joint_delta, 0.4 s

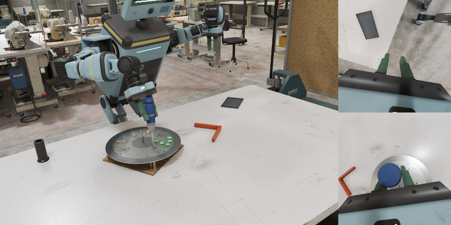R joints 122 58 -86 87 -104 70 -149, 658 -397 194, 50 0 -87, 0 -100 0, 34. L joints 140 74 -78 130 -65 110 -29, 345 331 286, 0 0 -100, -100 0 0, 30. Torso joints 360. Base. Camera 1489 -1026 645, -69 60 -39, 67 74 -6

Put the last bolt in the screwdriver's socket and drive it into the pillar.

R497500500499499497499466 L500500500500500500500500 B500500500
